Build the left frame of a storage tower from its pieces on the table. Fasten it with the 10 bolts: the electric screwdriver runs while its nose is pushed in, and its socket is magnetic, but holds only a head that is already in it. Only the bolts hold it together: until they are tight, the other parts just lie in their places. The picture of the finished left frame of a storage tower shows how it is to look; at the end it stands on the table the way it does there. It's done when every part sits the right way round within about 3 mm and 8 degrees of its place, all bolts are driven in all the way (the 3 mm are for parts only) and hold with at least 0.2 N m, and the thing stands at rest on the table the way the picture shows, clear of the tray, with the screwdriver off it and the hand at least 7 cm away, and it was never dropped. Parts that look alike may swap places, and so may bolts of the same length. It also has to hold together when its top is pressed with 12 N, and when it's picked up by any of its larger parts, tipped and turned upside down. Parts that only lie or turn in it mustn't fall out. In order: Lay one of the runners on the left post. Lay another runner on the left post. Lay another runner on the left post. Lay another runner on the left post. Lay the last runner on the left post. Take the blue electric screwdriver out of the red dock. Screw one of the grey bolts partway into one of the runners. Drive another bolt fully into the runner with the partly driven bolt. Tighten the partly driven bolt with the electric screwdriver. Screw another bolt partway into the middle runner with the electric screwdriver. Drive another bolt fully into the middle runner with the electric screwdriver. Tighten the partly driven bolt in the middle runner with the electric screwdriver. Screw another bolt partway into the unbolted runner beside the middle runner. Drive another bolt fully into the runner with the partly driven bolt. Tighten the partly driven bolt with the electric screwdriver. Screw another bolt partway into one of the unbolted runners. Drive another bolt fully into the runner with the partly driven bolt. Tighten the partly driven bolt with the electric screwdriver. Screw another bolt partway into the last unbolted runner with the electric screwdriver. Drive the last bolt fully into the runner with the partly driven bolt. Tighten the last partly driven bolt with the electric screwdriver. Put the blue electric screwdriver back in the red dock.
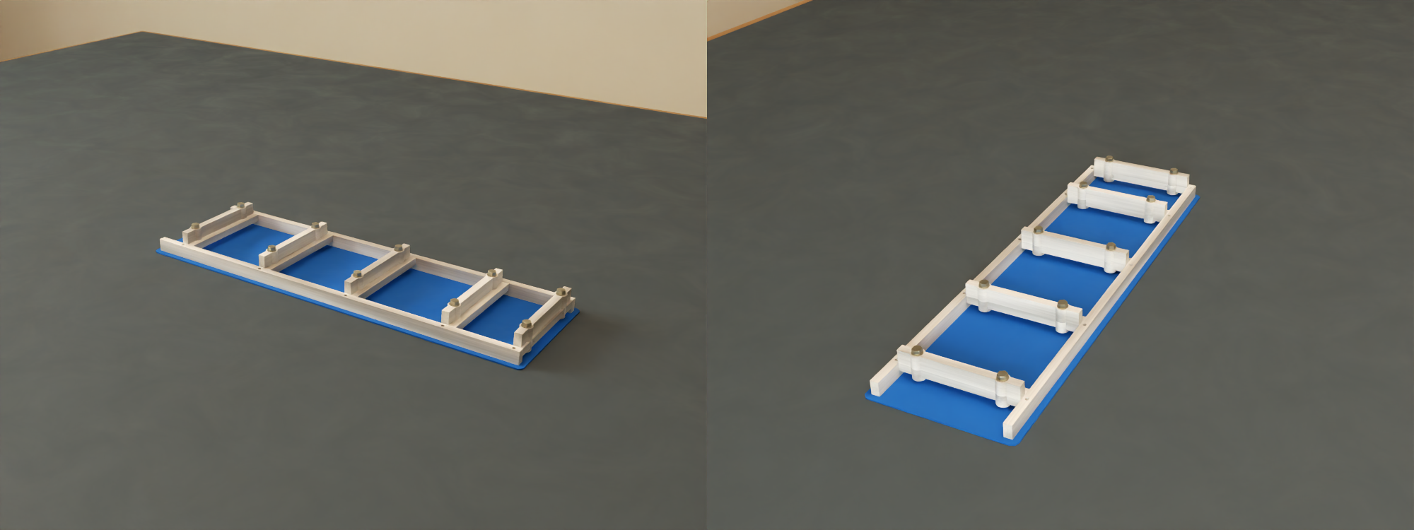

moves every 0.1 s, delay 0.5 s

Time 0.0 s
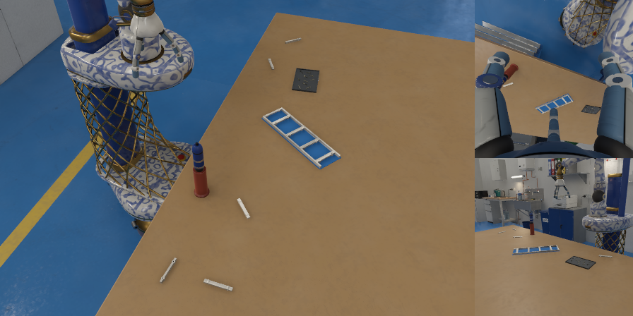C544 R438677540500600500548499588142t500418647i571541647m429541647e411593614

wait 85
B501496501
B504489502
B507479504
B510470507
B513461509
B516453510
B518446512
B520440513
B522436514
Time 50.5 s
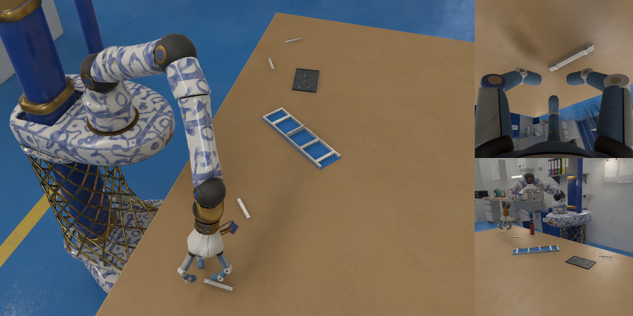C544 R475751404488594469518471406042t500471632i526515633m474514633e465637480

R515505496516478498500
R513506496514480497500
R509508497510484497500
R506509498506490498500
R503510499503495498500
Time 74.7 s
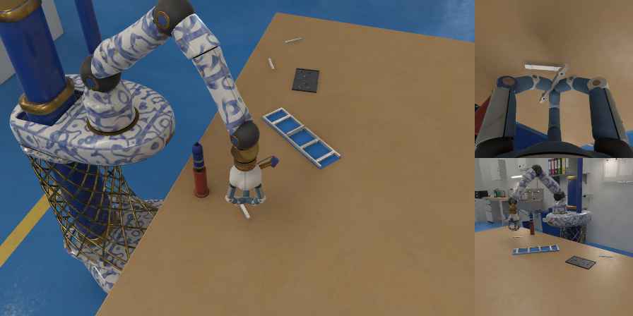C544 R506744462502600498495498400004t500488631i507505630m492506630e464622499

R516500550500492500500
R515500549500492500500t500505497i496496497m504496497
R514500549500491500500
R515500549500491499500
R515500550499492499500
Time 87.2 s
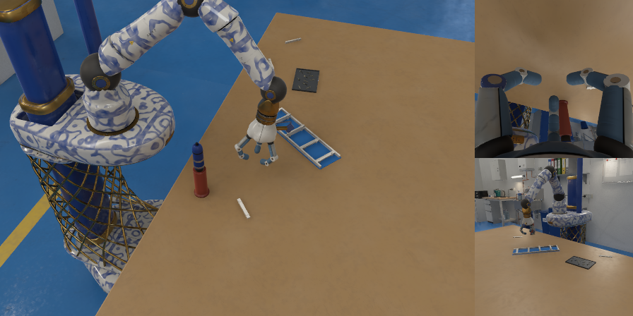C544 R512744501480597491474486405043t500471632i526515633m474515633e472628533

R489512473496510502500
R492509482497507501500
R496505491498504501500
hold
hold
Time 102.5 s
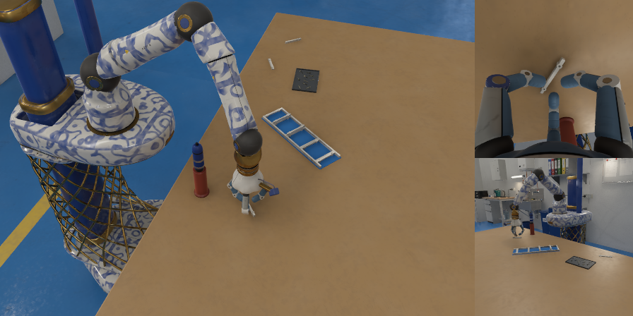C544 R506755465500600500407500464027t500477632i518511632m482510632e474632509

R500502500
hold
hold
hold
hold
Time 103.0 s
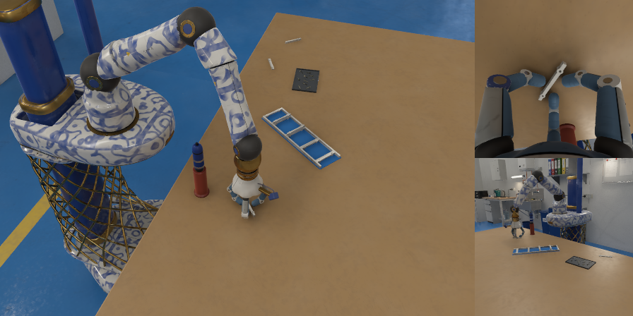C544 R506759465500600500407500464029t500477633i519511633m480511632e475634508

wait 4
Rt500504500i497499500m502499500
R500502500t500502499i498499499m501499499
R501503500t500504498i496497498m504498498
R501503500t500505497i494496496m507496496
Ri494496497
Rt500503499m505497498
Rt500502500i497498499
Rt500502501i497499500m502499500
Rt500503500i498499500m502499500
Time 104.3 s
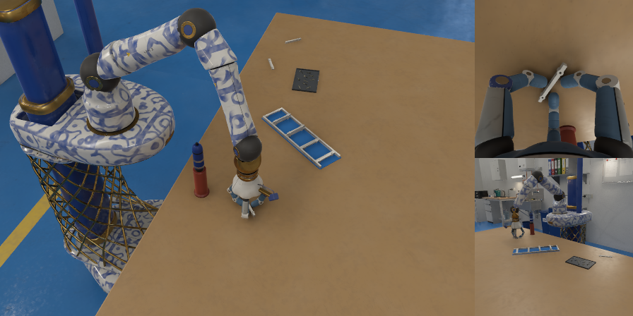C544 R506760465500600500407500464025t500480632i517510632m482511632e476635507

Rt500503500i498499500m502499500
Rt500503500i498498500m503498500
Rt500503500i497498499
Rm503498499
Rt500504499i497497498
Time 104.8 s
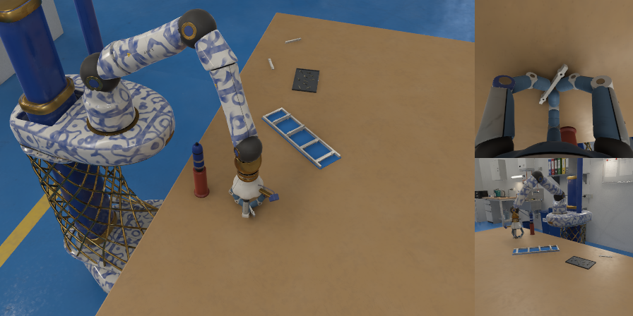C544 R507761465500600500407500464010t500485630i510506629m489506628e476635507

Rm502497499
hold
Rt500504499
R500500500
R500499500
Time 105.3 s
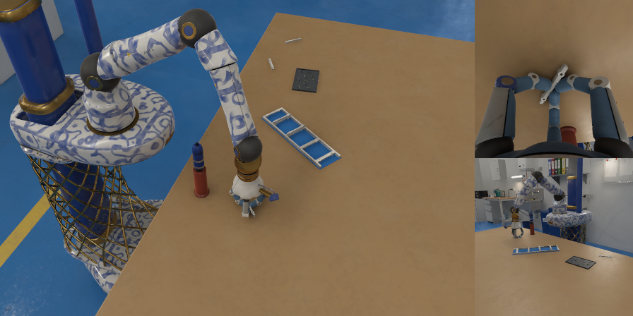C544 R507761465500600500407500464005t500488630i508506629m492506629e476635507

R500497500
R500495500i498496498m502496498
R500493500
R500492500t500504498
R500490500
R500489500
R500490500
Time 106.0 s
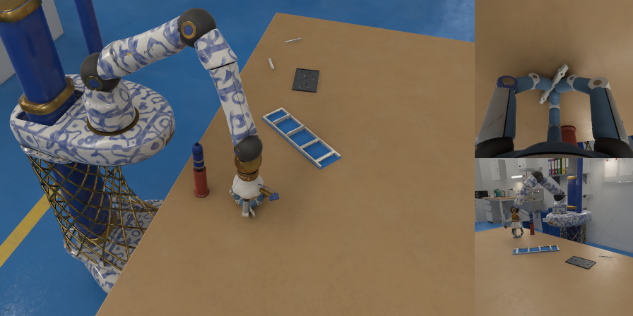C544 R507760465500600500407500464004t500488631i507506629m492506630e476635507

R500491500
R500494500
Ri499496499
hold
hold
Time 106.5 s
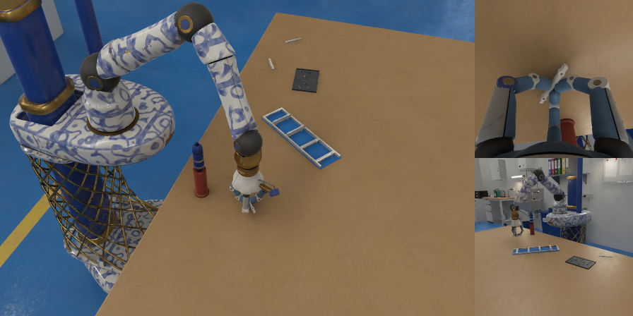C544 R507755465500600500407500464004t500488631i507506630m492506630e474632509

hold
Rt500505497
hold
Rm501496498
hold
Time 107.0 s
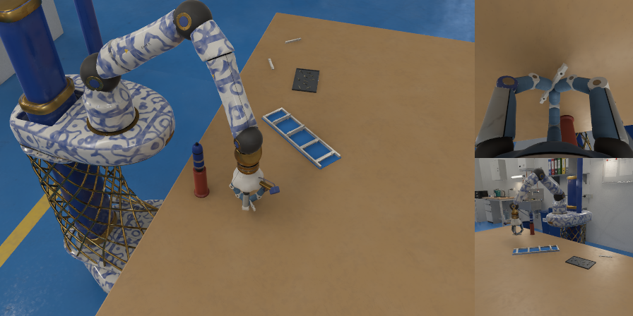C544 R507753465500600500407500464004t500488631i507505630m492506630e473631509

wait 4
R501497503500499500500
R501494507500496500500
R503490515500492500500
R505485522500487499500
R507483532500483500500
R509484540500480500500
R511489547499478500500
R511494550499477500500i500496499
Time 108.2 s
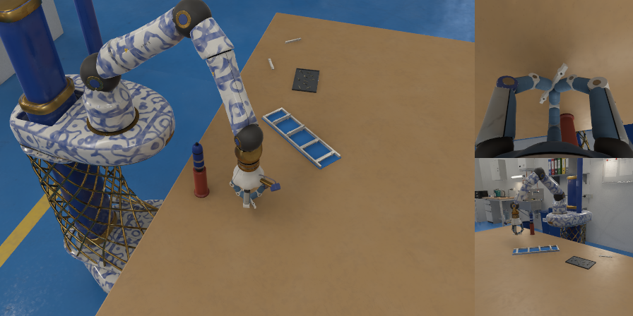C544 R507752467500600500408500460004t500488631i507505630m492505630e473630510

R511498551500477500500
R512500550500477500500
R512500549500478499500
R512500550500478499500
R512500550499478500500m500496499
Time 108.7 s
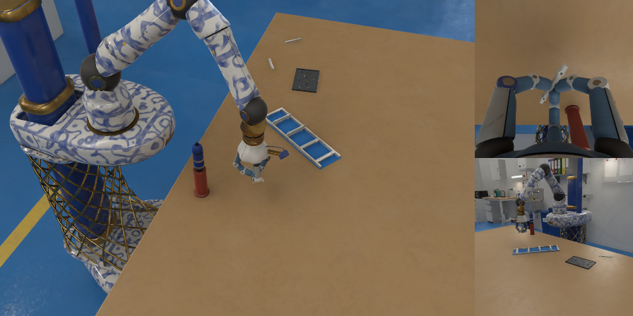C544 R512745487501600499427500432004t500488631i507505630m492505630e469622520

R513500550499477500500
R513499551500477500500
R512499551500478500500
R511500551499478499500
R511501551499477499500
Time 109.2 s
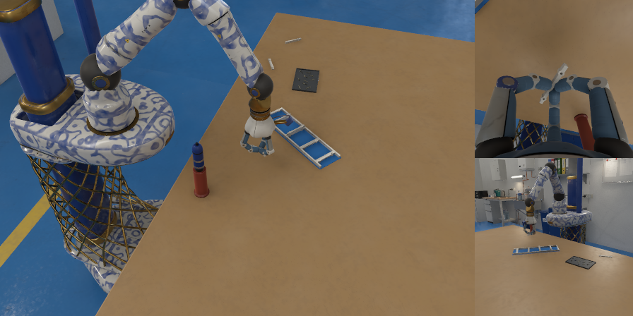C544 R519744513502600499460500408004t500488631i508505630m492505630e467621532

R511501550499477500500
R512501550499478500500
R512504549499478499500
R511510547499478499500i500495499
R509515541499480500500
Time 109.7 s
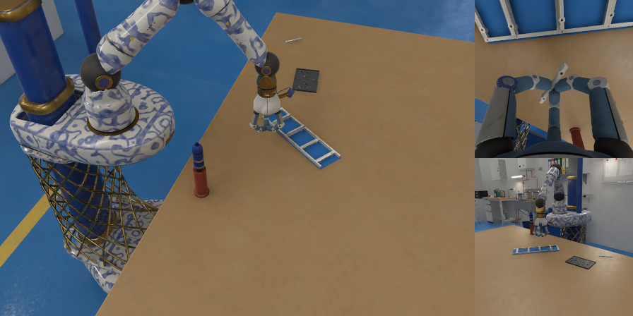C544 R525744539503600498500498400004t500488631i508505630m492505630e467624544

R508518534500483500500
R506516524500487500500
R503513514500493499500
R500509506500497499500
R500505502
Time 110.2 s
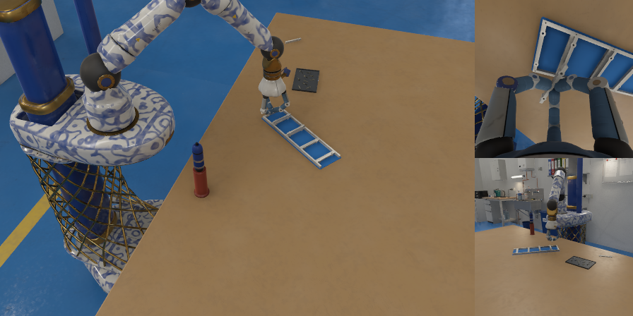C544 R532747564504600497540495408004t500488632i508505630m492505630e468631554

R500502500
hold
hold
hold
hold
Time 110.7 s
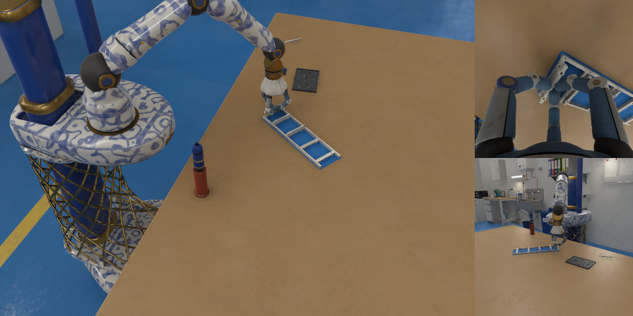C544 R534754573505600496554495416004t500488632i508505631m492505630e471640559

hold
Rm499496499
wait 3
R500501500
R500502499
R500503499500500499500
R500504499
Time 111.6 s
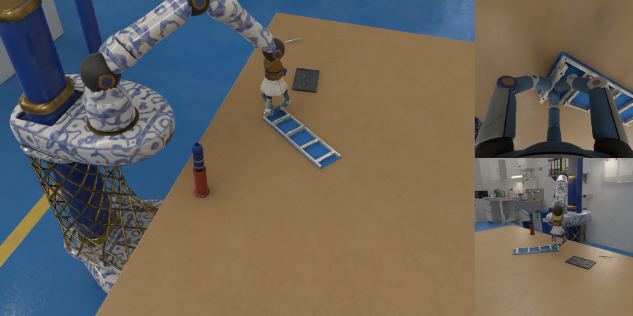C544 R534755573505600497554495416004t500488632i508505631m492505630e471640559

R500504500
R500503500
hold
R499500500
hold
hold
